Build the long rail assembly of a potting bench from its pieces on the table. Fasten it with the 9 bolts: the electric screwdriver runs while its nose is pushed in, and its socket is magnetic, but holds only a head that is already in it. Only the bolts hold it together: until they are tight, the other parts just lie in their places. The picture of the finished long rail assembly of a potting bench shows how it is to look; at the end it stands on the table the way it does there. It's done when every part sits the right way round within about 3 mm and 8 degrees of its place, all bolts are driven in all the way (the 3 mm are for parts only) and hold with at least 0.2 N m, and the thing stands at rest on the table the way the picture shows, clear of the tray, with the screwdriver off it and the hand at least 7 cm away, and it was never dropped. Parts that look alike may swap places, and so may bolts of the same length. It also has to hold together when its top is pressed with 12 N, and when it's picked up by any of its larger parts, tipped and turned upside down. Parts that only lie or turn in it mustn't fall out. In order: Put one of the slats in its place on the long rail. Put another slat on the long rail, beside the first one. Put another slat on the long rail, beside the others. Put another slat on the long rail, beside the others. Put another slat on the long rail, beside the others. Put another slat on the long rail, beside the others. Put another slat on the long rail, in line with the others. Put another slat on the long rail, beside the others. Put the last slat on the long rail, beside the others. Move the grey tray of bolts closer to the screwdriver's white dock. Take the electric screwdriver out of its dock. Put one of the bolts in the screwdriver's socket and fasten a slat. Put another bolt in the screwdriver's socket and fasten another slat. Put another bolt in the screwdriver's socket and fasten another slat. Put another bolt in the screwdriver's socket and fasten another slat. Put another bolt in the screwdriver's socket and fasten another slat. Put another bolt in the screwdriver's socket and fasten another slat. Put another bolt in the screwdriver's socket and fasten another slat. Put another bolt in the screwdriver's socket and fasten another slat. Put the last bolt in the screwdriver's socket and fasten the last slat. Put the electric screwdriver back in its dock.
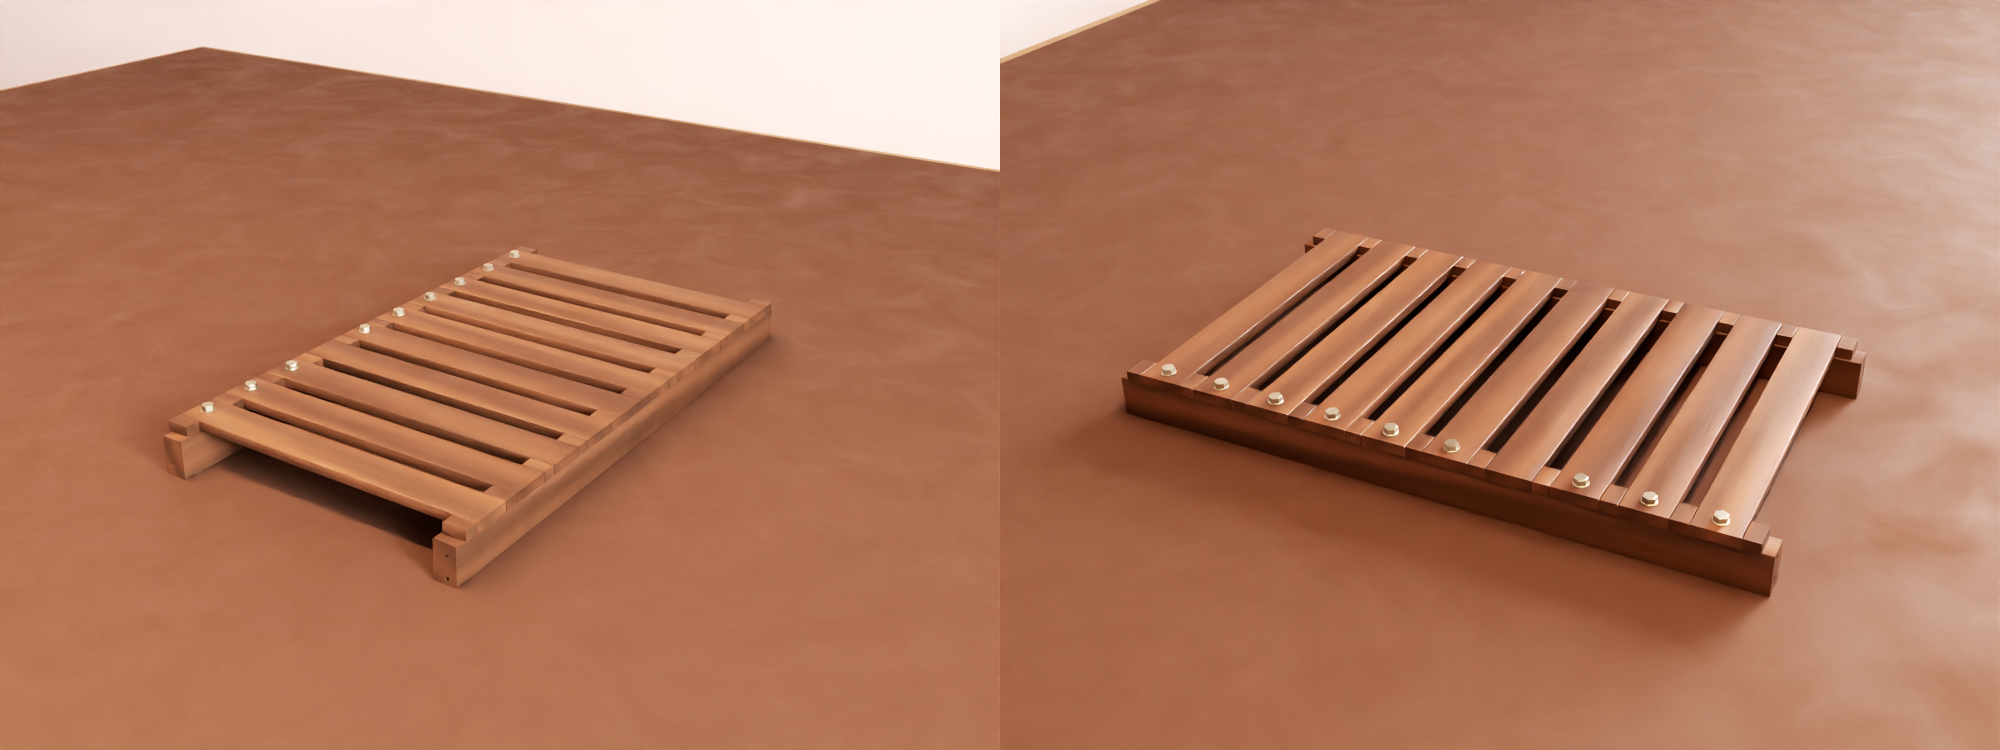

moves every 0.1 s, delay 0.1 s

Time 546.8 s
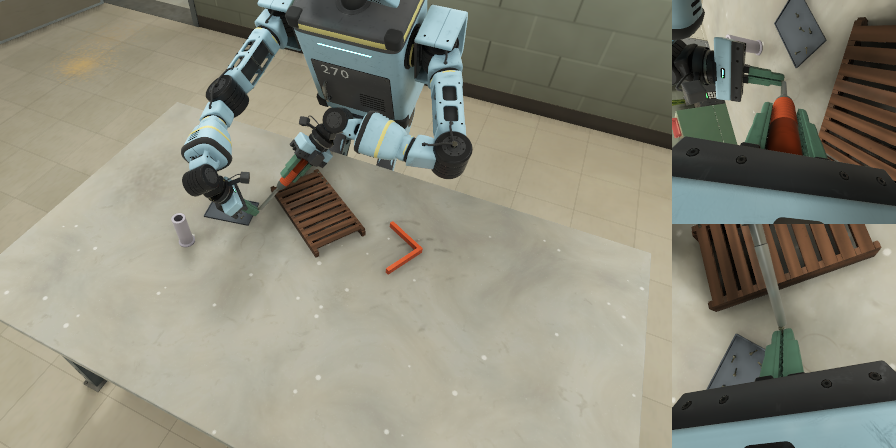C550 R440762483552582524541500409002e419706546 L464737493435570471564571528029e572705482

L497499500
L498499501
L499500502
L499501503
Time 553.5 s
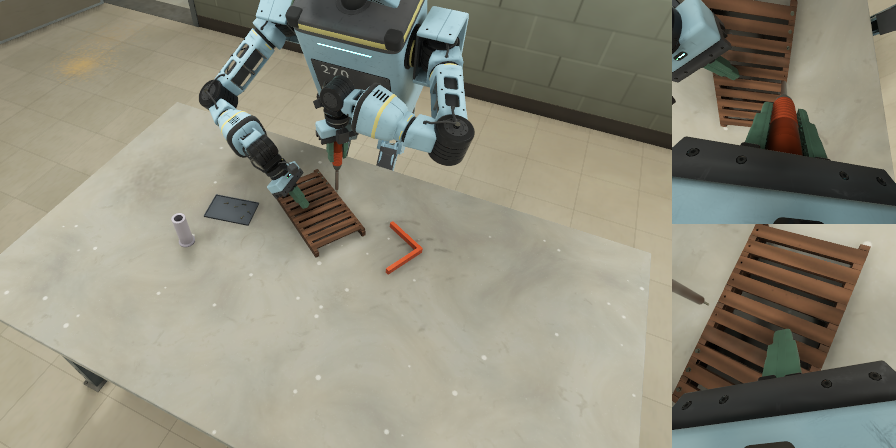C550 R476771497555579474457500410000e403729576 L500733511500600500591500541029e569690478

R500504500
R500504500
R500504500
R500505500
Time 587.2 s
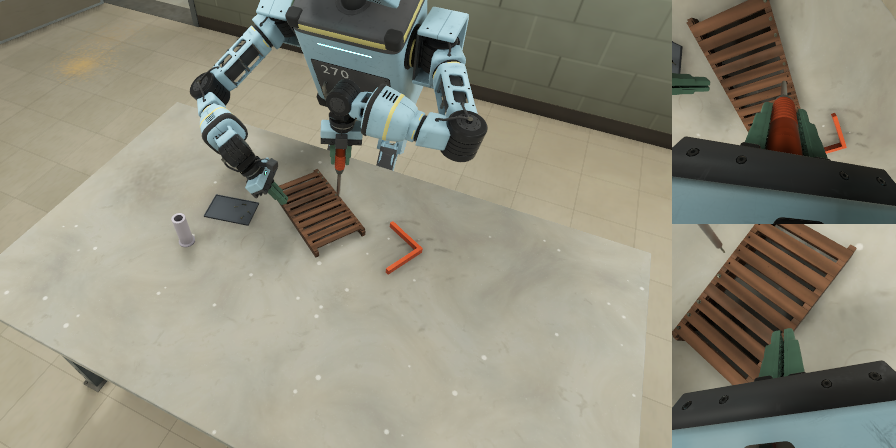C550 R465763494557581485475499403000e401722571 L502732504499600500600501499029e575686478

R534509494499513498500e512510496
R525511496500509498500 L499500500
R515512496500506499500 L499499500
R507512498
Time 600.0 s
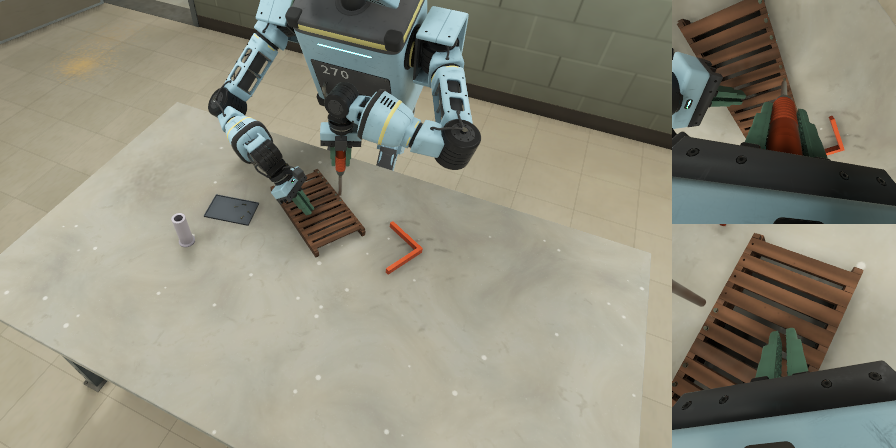C550 R479770491554580474463495407008e410733572 L502734506500600500600500498029e573693479

R488494501487475511500 L500497500e501490499
R486499502484471513500
R485500502483468514500 L500498500
R485501502483466515500
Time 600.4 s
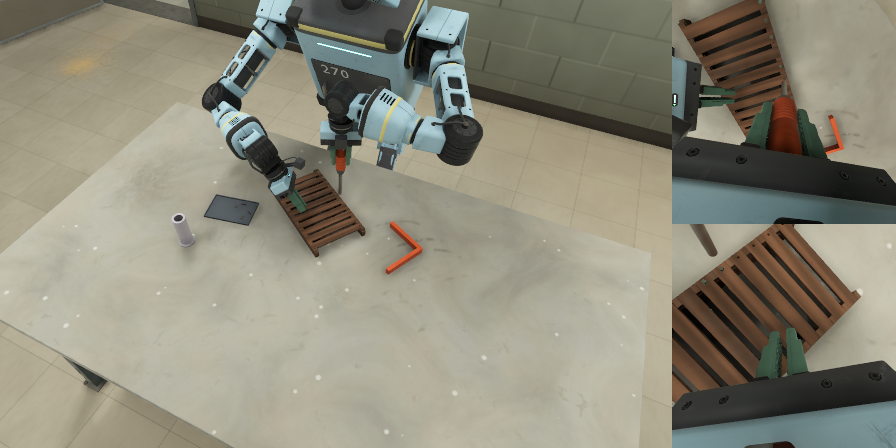C550 R473768492549584477510468406008e406727570 L502733506500600500600500499029e574689478

R485502501484466514500 L500498500
R485502501485465514500e491486496 L500498500
R484501501485465513500 L500498500
R484501502486464513500
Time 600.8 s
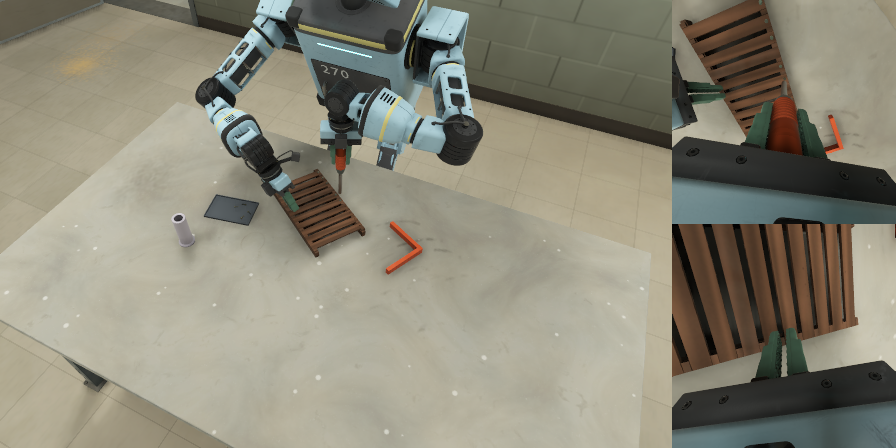C550 R466768492542588480562456435008e402721569 L502733506500600500600500499029e574689478

R484502502487464513500 L500498500
R485501501487464512500
R485502502488463512500e494487498 L500498500
R484501502488463512500
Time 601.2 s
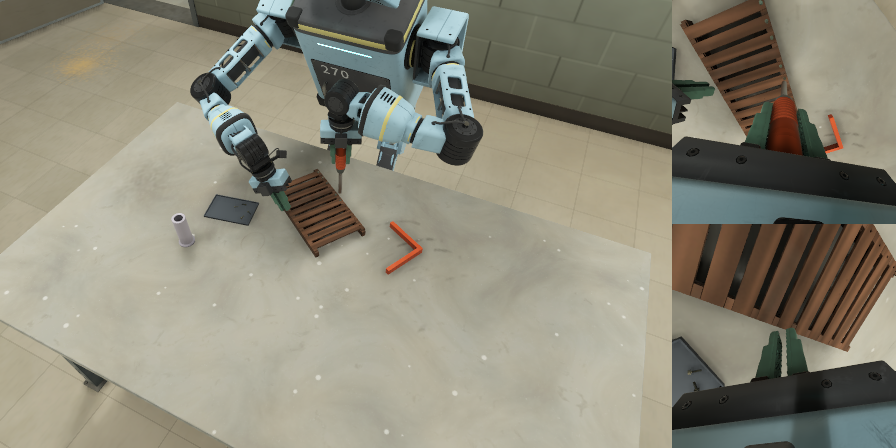C550 R460769493536592484590461479008e400718568 L502732506500600500600500498029e573689478

R483501501489463511500 L500498500
R484501502491462511500 L500498500
R484500501491462511500
R484501501491462510500 L500498500
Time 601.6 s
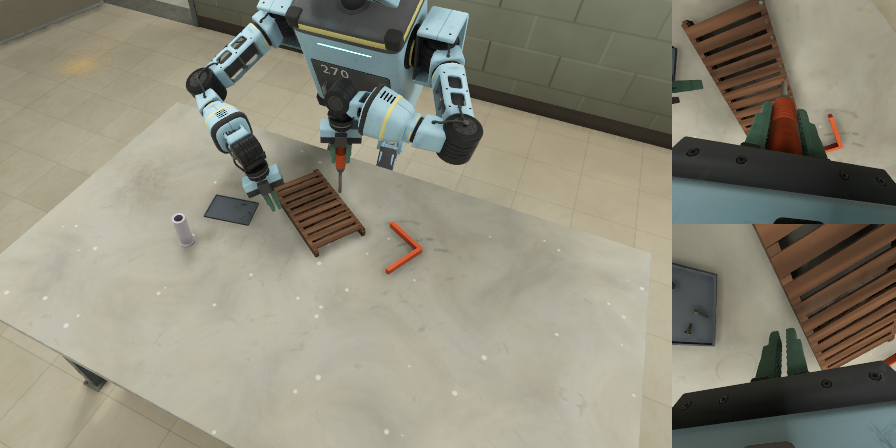C550 R452769493528595488588480544008e398712567 L502732506500600500600500499029e573689478

R484501501492461510500e496489497
R485500501493461510500 L500498501
R485501502494461509500 L501498501
R484501502495461509500 L500497500
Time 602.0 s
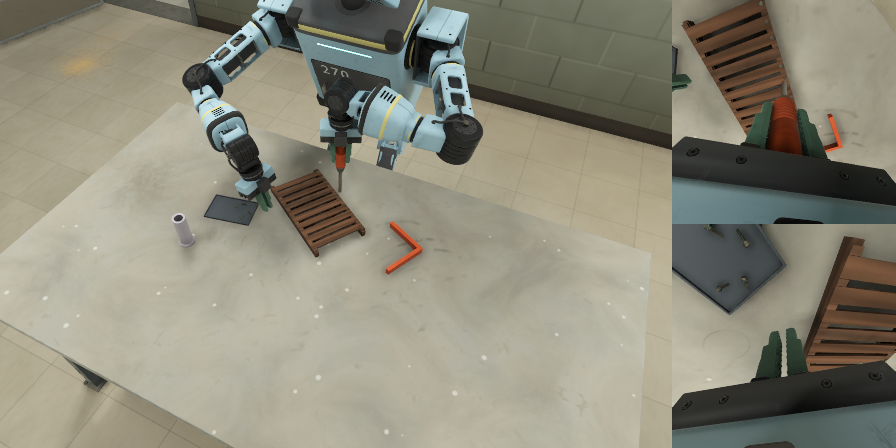C550 R445769494520598491550497587008e397708566 L502731506499600500600501498029e573688478

R484500501495461509500
R484500501496461508500e498489497 L500498500
R484500501497460508500
R484500501498460507500 L500498500
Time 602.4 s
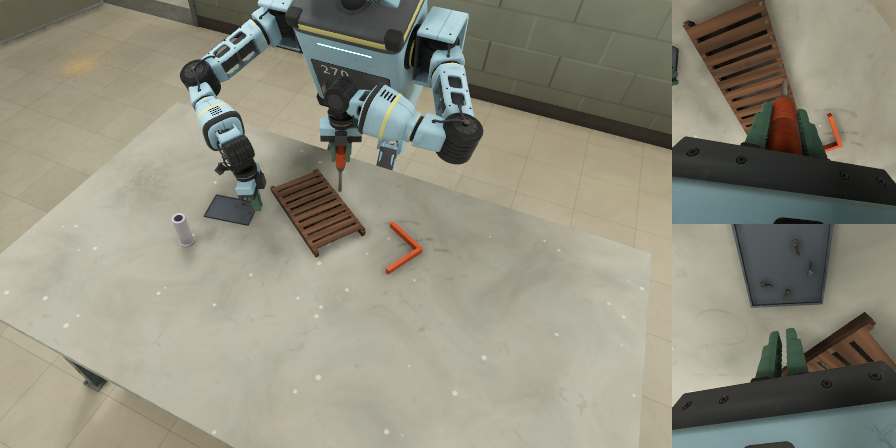C550 R438769494512599495492506600008e396704565 L502730506500600500600500498029e573688478

R484501501498460507500
R484500501499460506500 L500498500
R485499502500461506500e499490497 L501498500
R487499501500465505500
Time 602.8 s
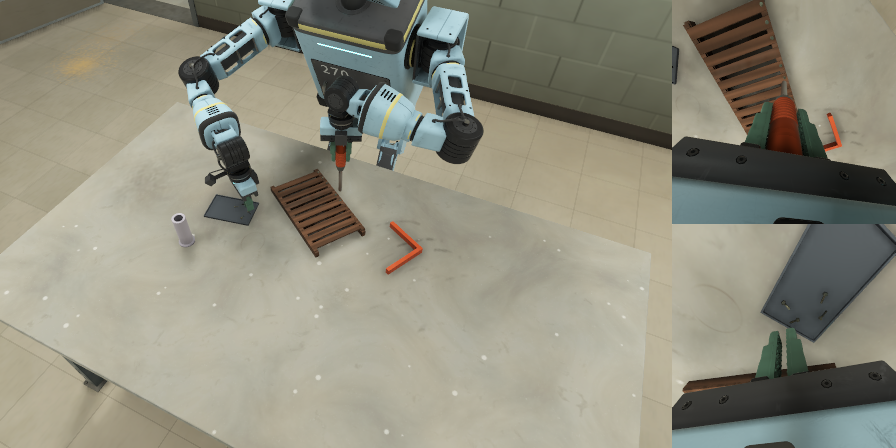C550 R431769495505600499437504578008e395701564 L502730506500600500600500498029e573688478

R489500500500471504500 L500498500
R492501500501479503500
R495501500500487502500
R498501500500494501500
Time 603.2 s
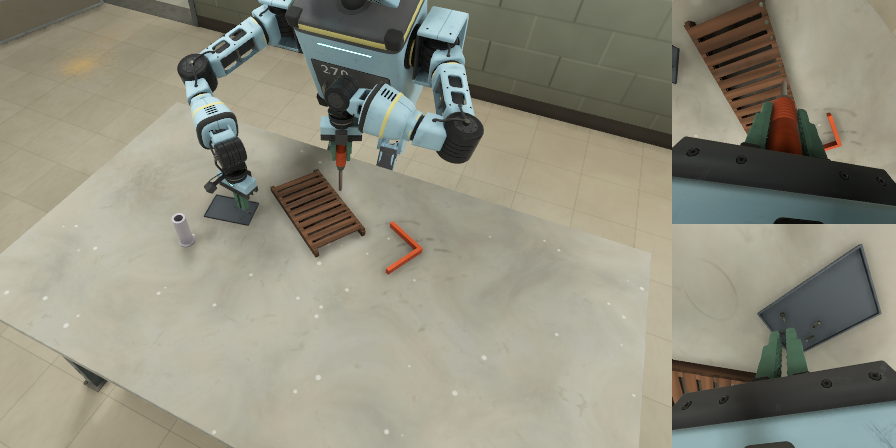C550 R428770495500600500415500553008e395699563 L502730506500600500600500499029e573688478

hold
hold
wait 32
R500502500500499500500
R500506500
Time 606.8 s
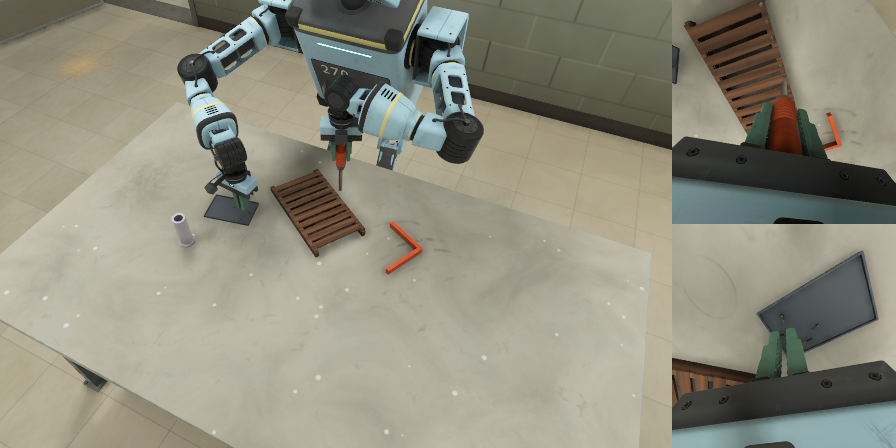C550 R427770495500600500414500551008e396700563 L502730506500600500600500499029e573688478

R500510500500499500500
R500513500500498500500
R500514500
R499514500500498501500
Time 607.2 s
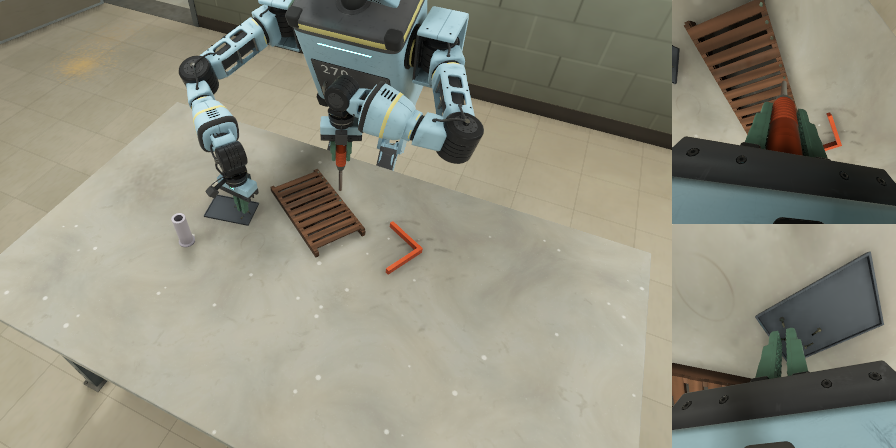C550 R427774495500600500413500549008e397702563 L502730506500600500600500499029e573688478

R499512500
R500509500
R500506500
hold
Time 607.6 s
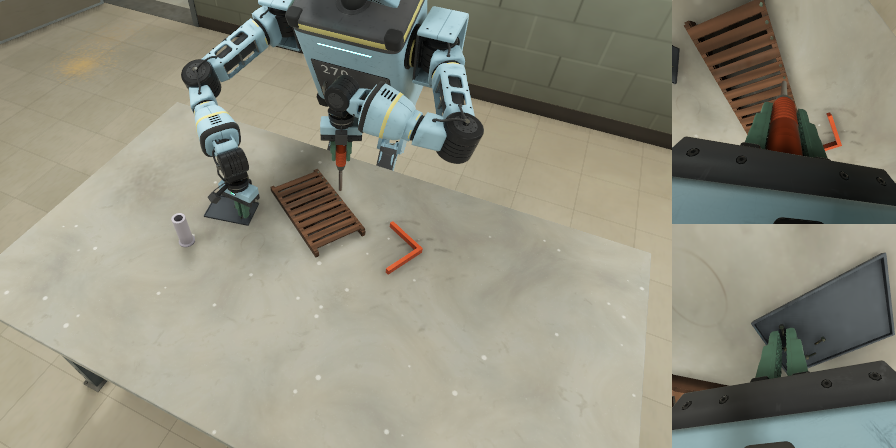C550 R427779495499600500412499548008e398704563 L502730506500600500600500499029e573688478

R500501500
R500501500500500500492
hold
hold
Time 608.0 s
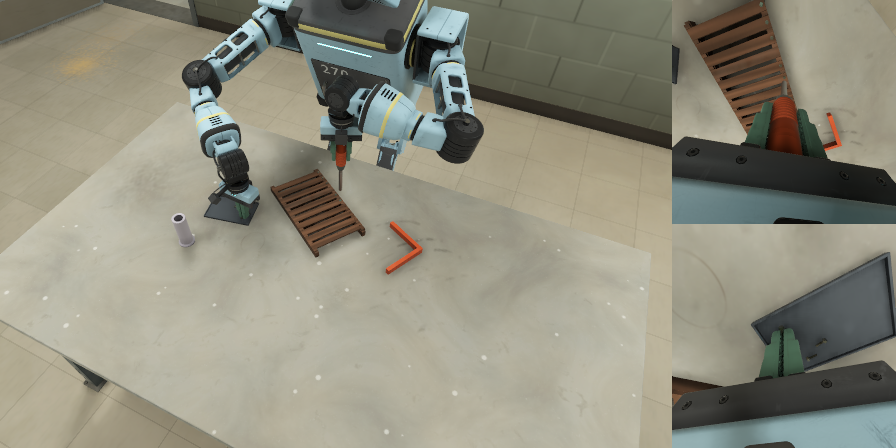C550 R427779495499600500412499548002e398704563 L502730506500600500600500499029e573688478

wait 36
R499500501 L500499499500499500500
R499497501 L500499497502495500500
R501491501 L501499495504490500500
R505485501499499499500 L502499491507483500500
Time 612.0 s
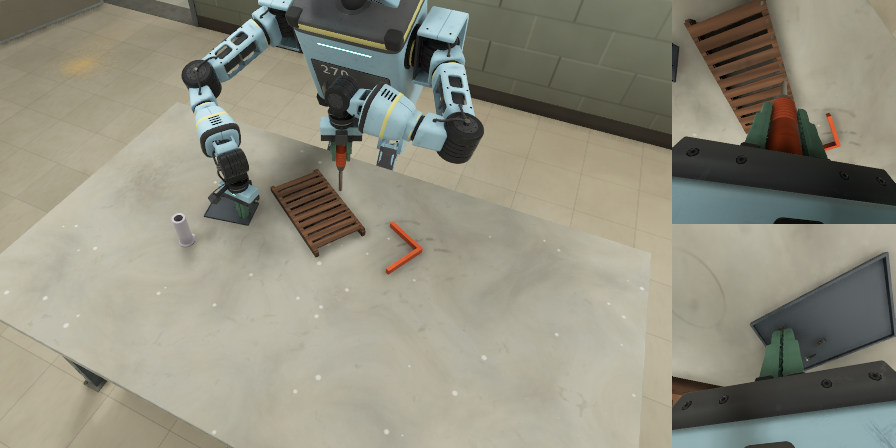C550 R427778495499600500412499548002e397703563 L502730505499600502600500504029e575688478

R512482502497497499500e494489502 L502499488510477500500
R521482503495493499500 L502499484513471499500
R530485506493490499500 L503499482514468498500
R538489507490489499500 L503499481515467496500e514502502
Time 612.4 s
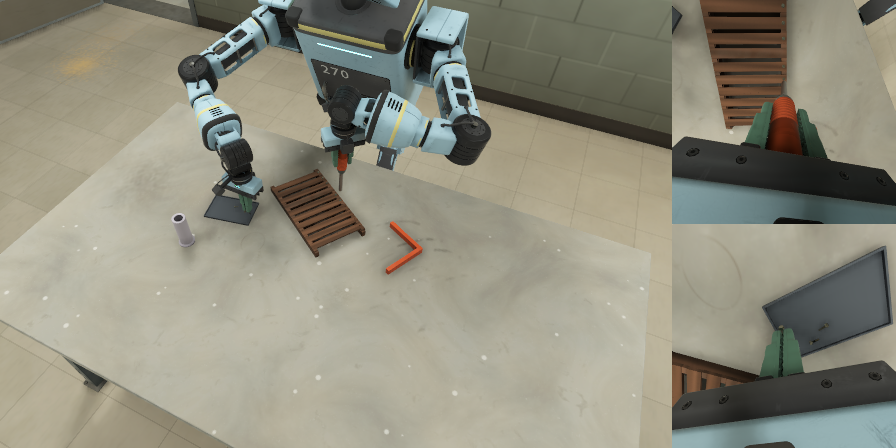C550 R432772496500600496410502543002e395700564 L503729500497599516594497534029e579690479

R543492507489487499500 L502498481515468494500
R546494509489486499500 L502498481516468493500
R546495509488486500500 L503498482516468491500
R546495509488486501500 L503498481517469489500
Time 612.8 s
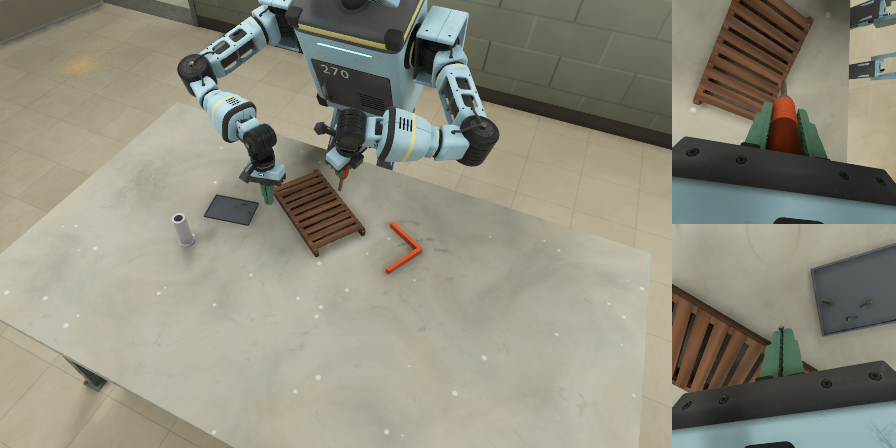C550 R453768500504598478403509522002e396701564 L504729491491592539561474575029e585692480

R546495510488486501500 L503498481517471488500
R547494510488486501500 L503498481517472486500
R547493509487486502500 L502498483517473485500
R547493509487487503500 L501500486516476486500
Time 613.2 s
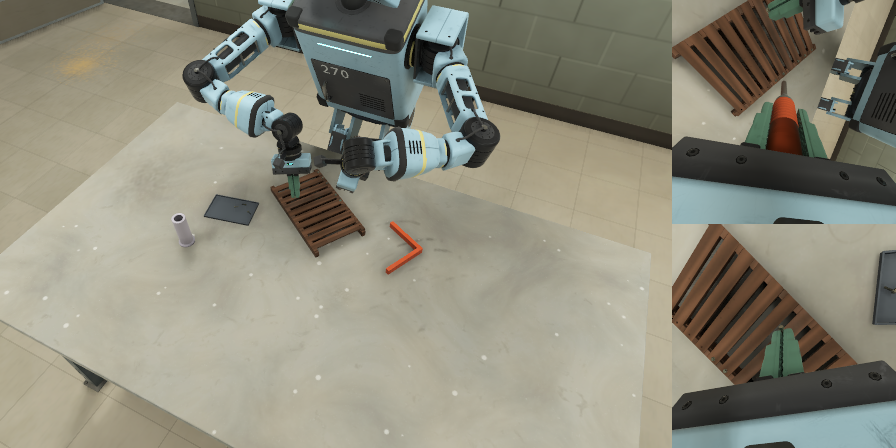C550 R473765504509592462400509499002e401705559 L506728483487581557516445582029e584693480

R546494509488488503500 L501503490513480488500
R541495509489489503500 L500505495510486491500
R534496508491491503500 L499505500507491494500
R524496505493494502500 L499505503503496497500
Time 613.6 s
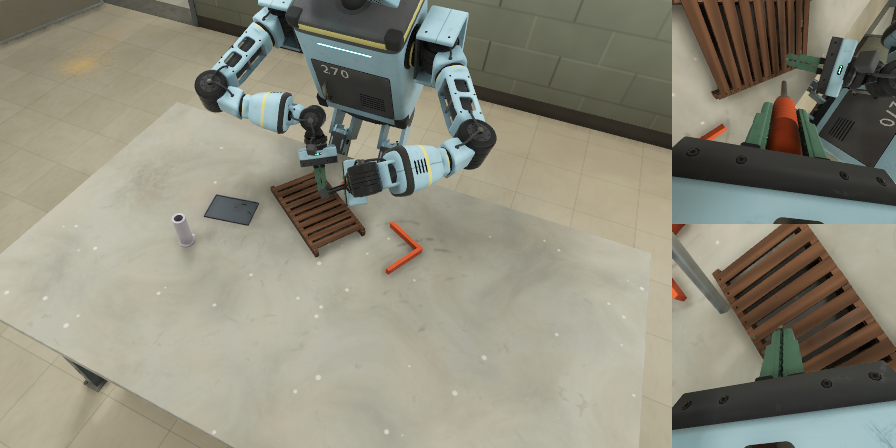C550 R492762508512585448402502480002e411708552 L506730479483572567486430570029e582695480

R514497502496496501500 L499504503
R506499501 L499502502500500500500
hold
hold
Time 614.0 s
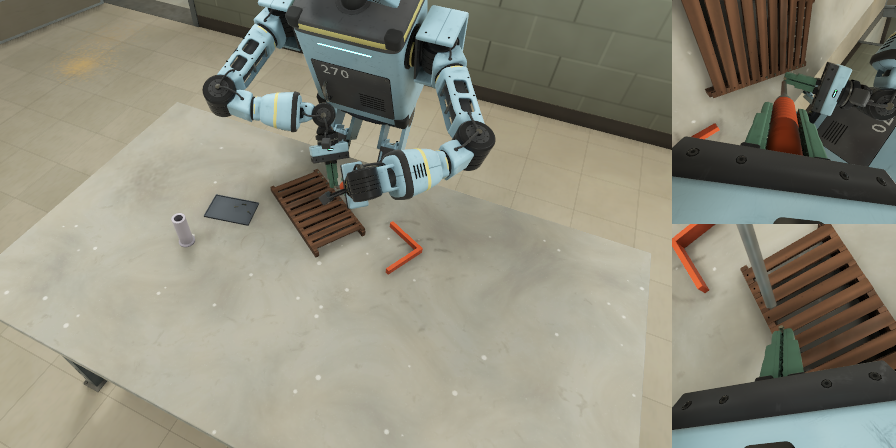C550 R497761509514582444403500475002e414709551 L505731480482571568483430569029e582695480

hold
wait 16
L500500501
L499502503
L498505505
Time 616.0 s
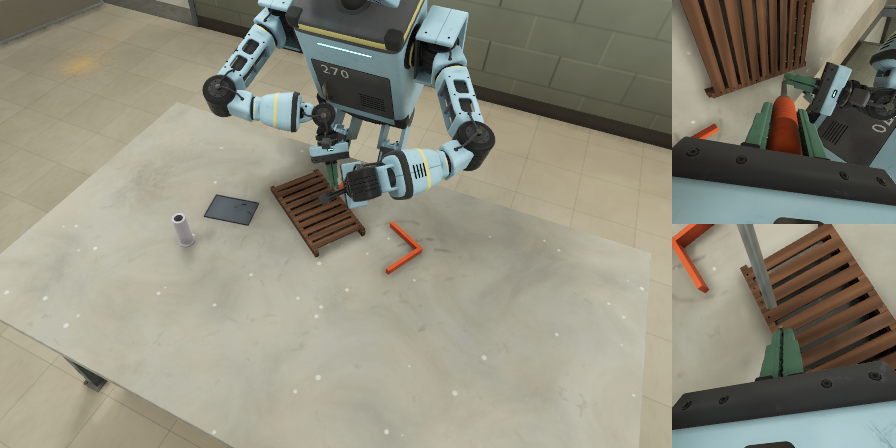C550 R497762509514582445403500476002e414709551 L505732481483571568483430569029e583696480

L497508507
L496508508e500501500
L497506507
R500499500 L499504505
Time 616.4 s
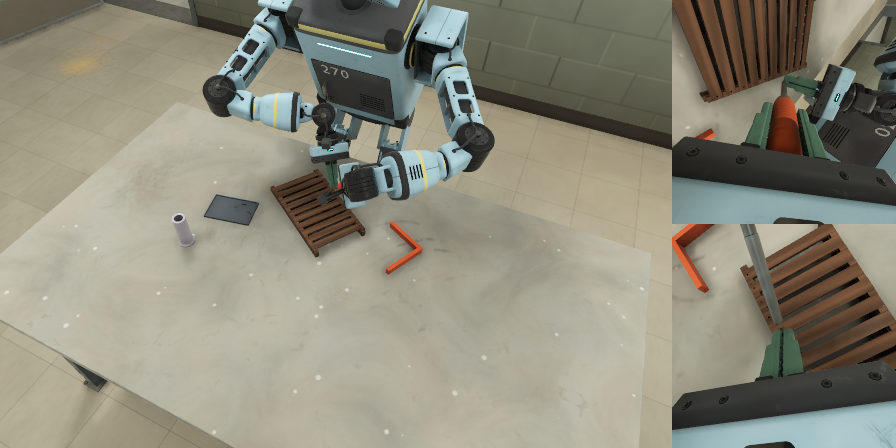C550 R497762509514582445403500476002e414709551 L504735484483571568483430569029e583697480

L500503503
L499502502
L498501501
R500499500499500500500
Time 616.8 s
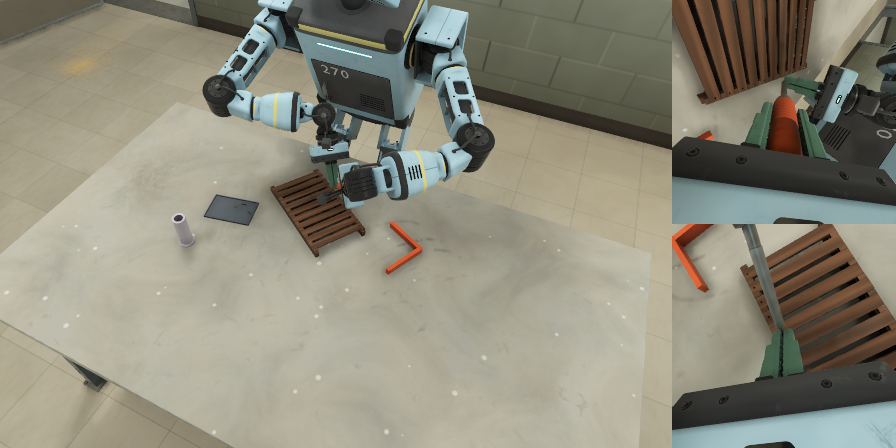C550 R497762509514582445403500476002e414709551 L504736485483571568483430569029e583697480

L499499501
L500499502
L501499502
L502500501
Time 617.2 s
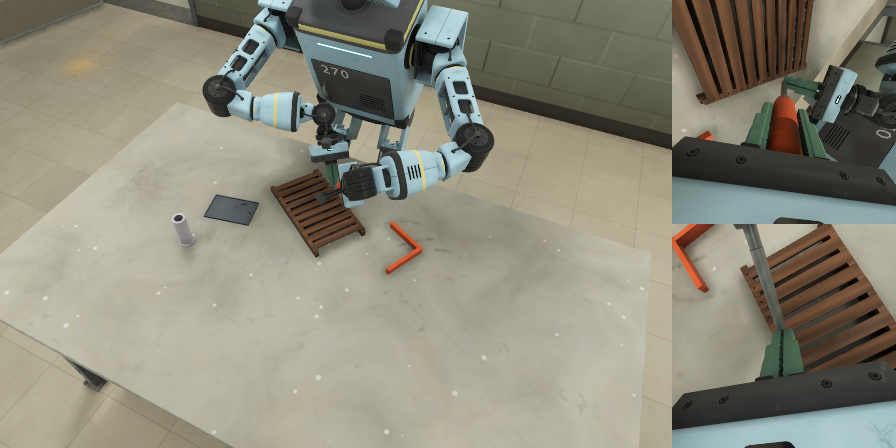C550 R497761509514582444403500476002e413709551 L503736485483571568483430569029e583697480

L503501500
hold
L501502499
L500502498
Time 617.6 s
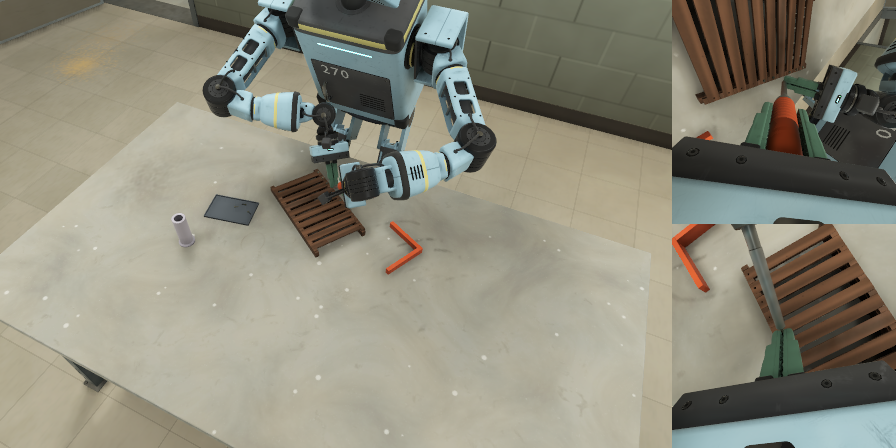C550 R497761509514582444403500475002e414709551 L504736485481571568483429569029e584697481

L499501499
R500499500 L498500500
L498500501
L498500501
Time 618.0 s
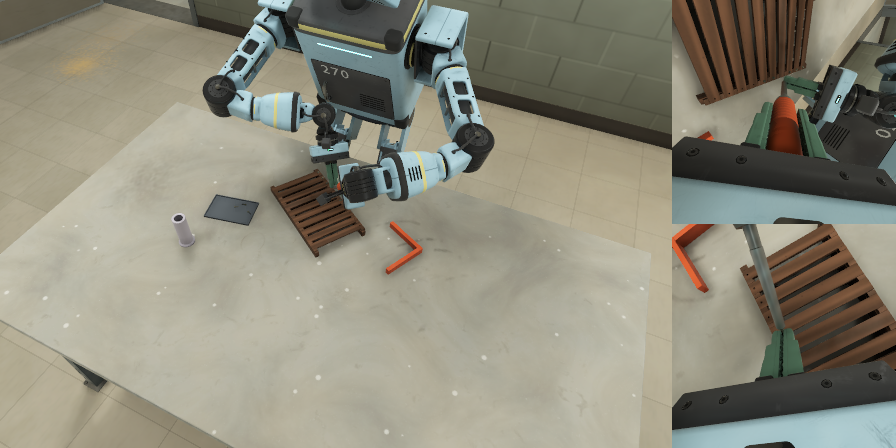C550 R497762509514582444403500476002e414709551 L503736485483571569483429569029e582697480

L500501502
L501502503
L500504505
L499505506
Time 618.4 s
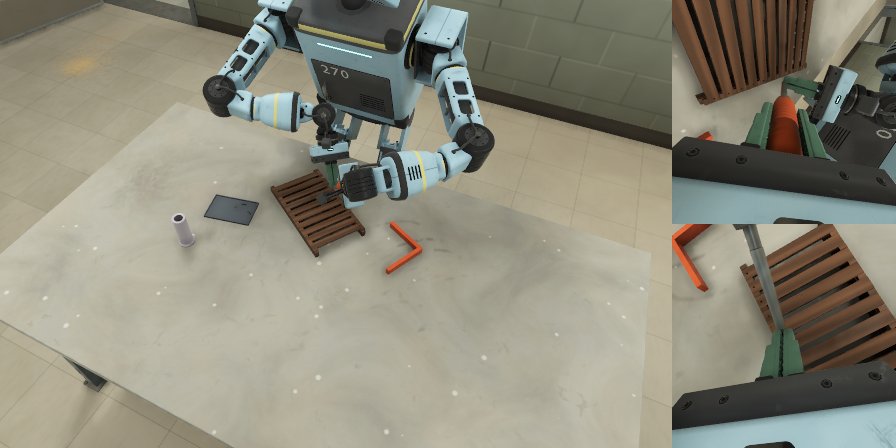C550 R497762509514582445403500476002e414709551 L504736486482571568483430569029e583698481

hold
L499502503
L500499500
L500498499
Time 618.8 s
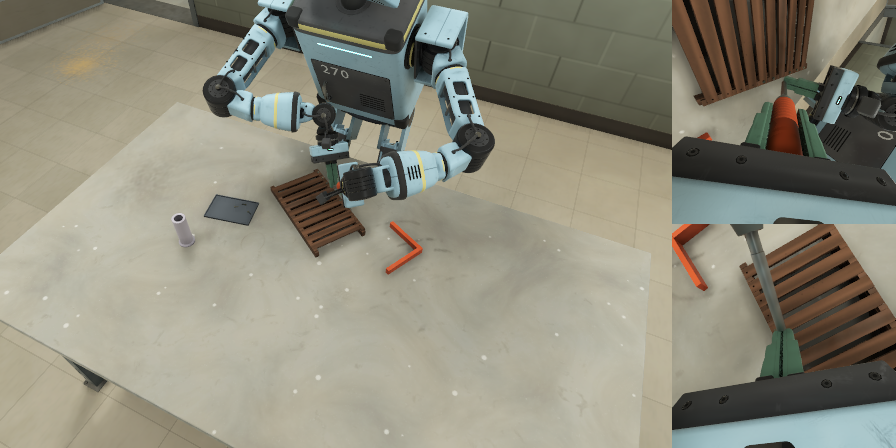C550 R497762509514582445403500476001e414709551 L503737486483571568483430569029e583698481

hold
hold
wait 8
R500500499500500500517
hold
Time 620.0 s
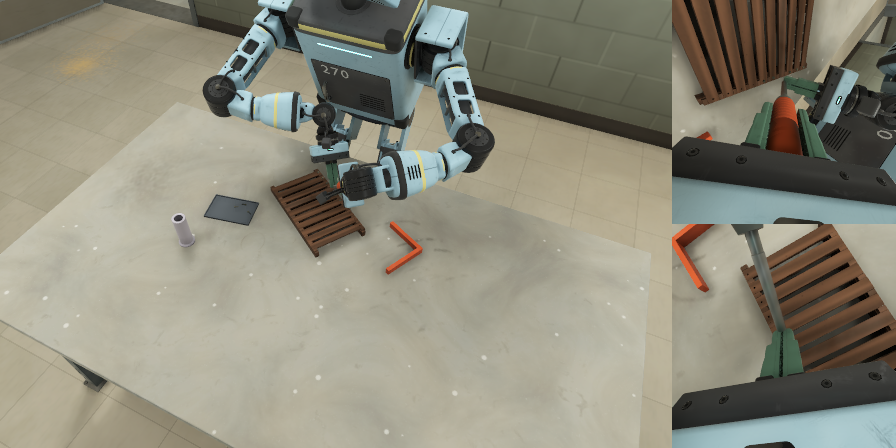C550 R497761509514582444403500476001e414709551 L503736486483571568483430569029e583698481

hold
hold
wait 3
L500498499
hold
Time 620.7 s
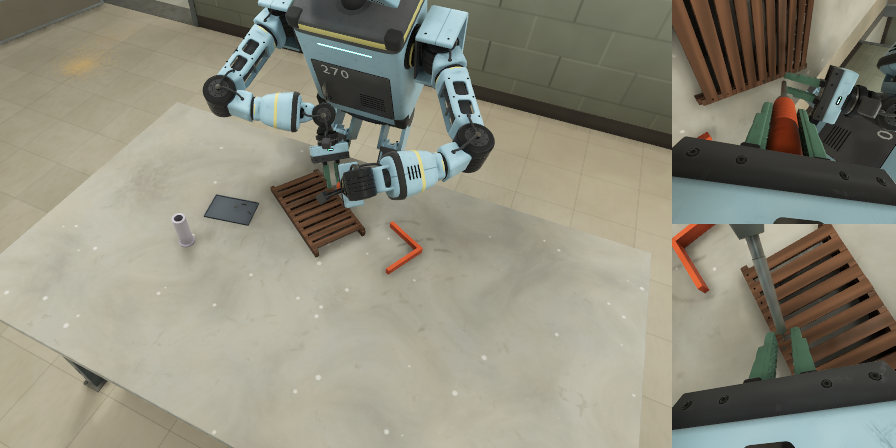C550 R497761509514582444403500476018e414709550 L503737486483571568483430569029e583698481

L501496497
L502493494
L503491494497504502500
L503491496492508505500
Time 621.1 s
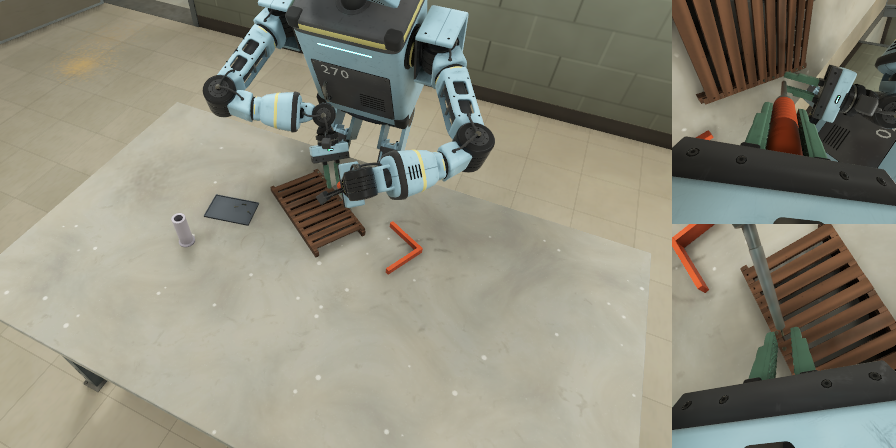C550 R497761509514582444403500476018e414709551 L504735484483571568483430570029e583696480

L502492501487513507500
L502494507483519509500
L502495513480524511500
L503496515478526511500
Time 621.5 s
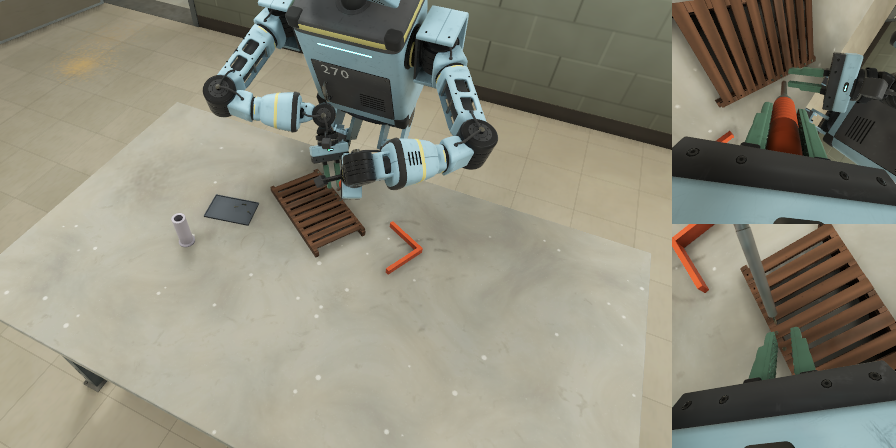C550 R497762509514582444403500476018e414709551 L505732486488583554509447584029e585693480

L503498516478528509500
L502498516479530507500
L502498516480531504500e495488498
L502497516480530503500
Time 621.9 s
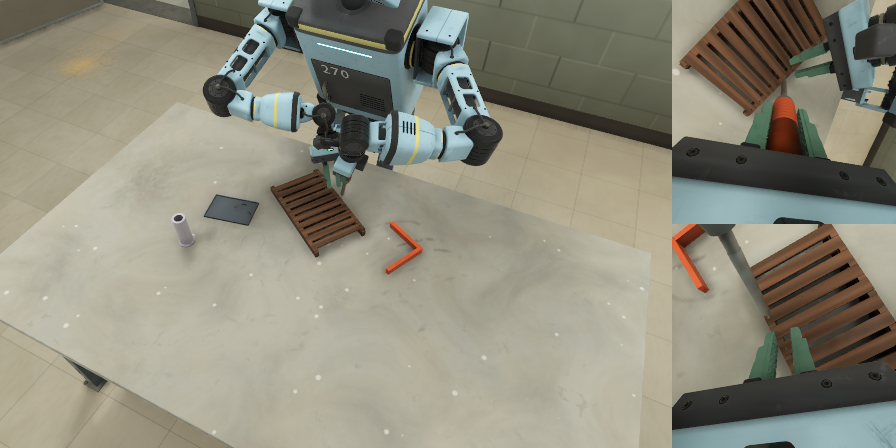C550 R497762509514582444403500476018e414709551 L506731492494595530547476585029e585690480

L502498513482527501500
R500501500 L502502510486522500500
R497501494498497499500 L501505507491515499500
R493502487496494498482 L501506504495508499500
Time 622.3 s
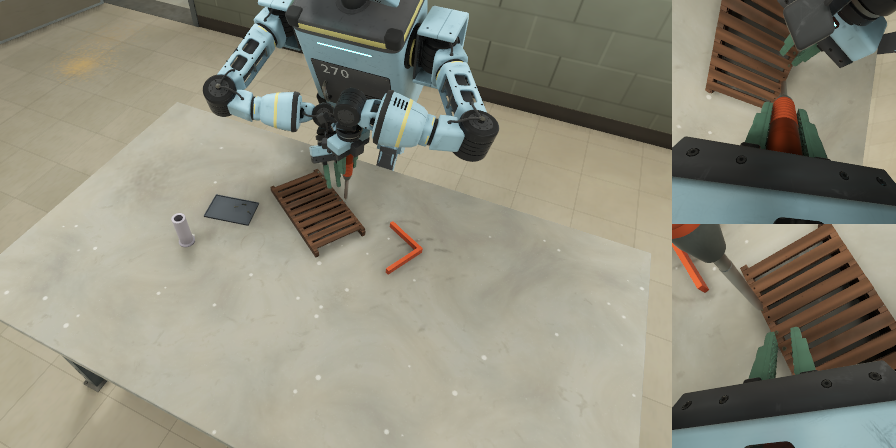C550 R497762509514582444403500476018e414709551 L507731497499600505578498563029e582686479

R488504478493490497500 L500505502498504500500
R485505470491486495500 L500503501
R483507466489484495500 L500501500500500500500
R481508467489484495500
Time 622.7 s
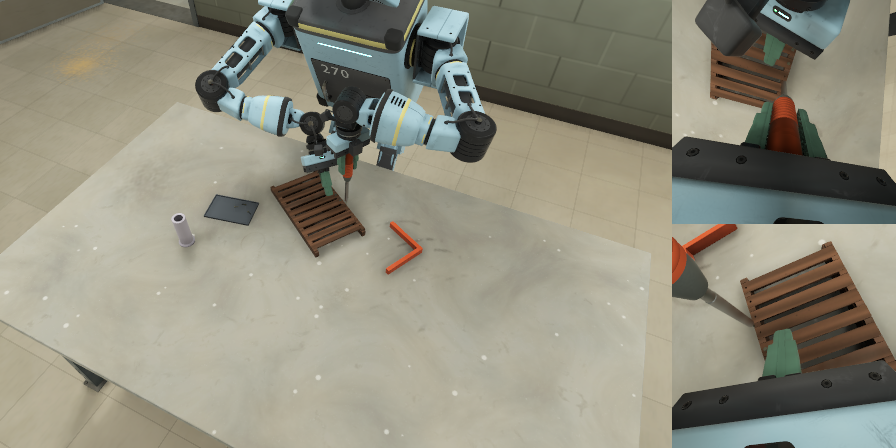C550 R492764498528574439409501459000e404706557 L507734498500600500583500556029e581687479

R484510474491487496500
R489511481493491497500
R494512489496495498500
R497510495
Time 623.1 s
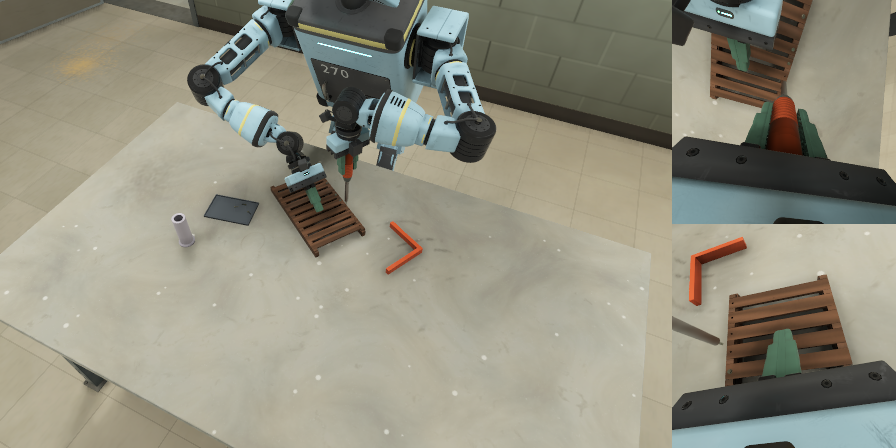C550 R486768487542565437417500444000e401707560 L507734498500600500583500556029e581687479

R500506499
hold
hold
hold
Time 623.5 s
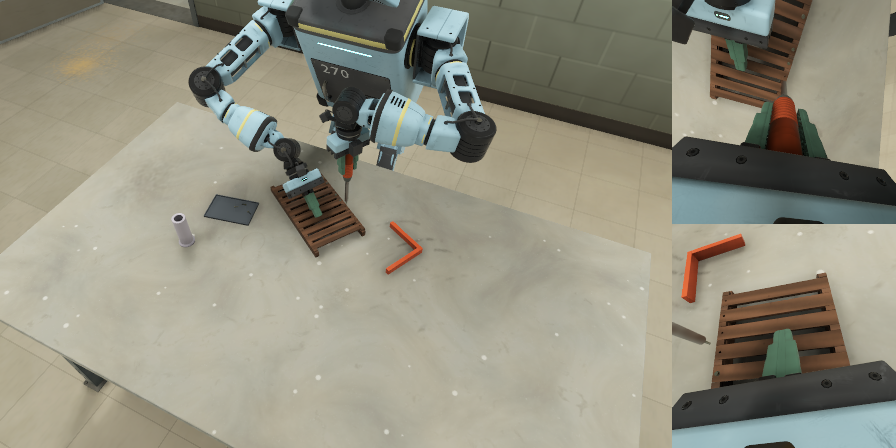C550 R486770487543564437417500444000e401708561 L507734498500600500583500556029e581687479

hold
hold
hold
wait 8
R500502500
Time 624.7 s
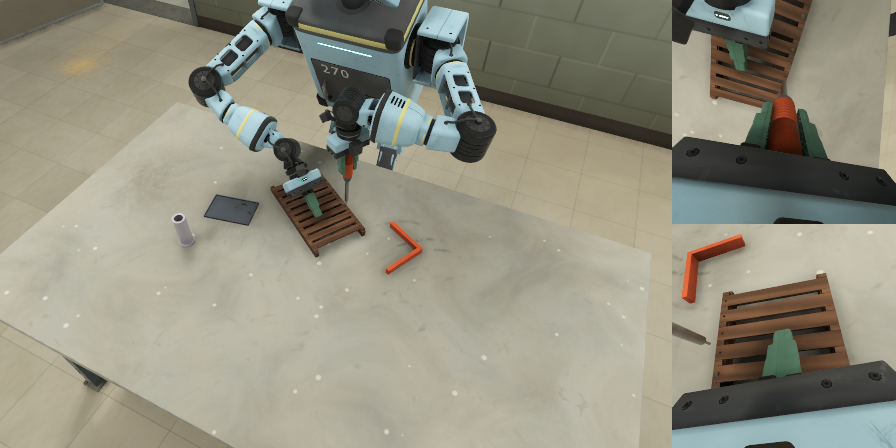C550 R486770487543564437417500444000e401708561 L507734498500600500583500556029e581687479

R500504500
R500505500
R500504500
R500504501
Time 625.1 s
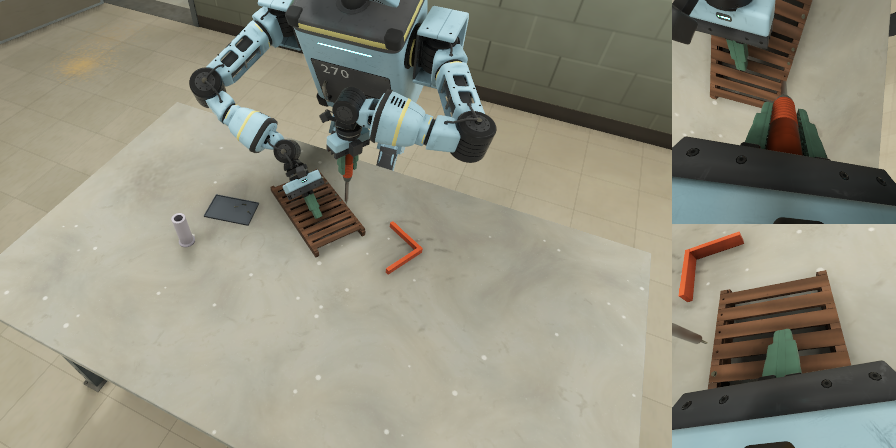C550 R486772487543564437417500444000e402709561 L507734498500600500583500556029e581687479

R499505501
R499506500
R499505500
hold
hold
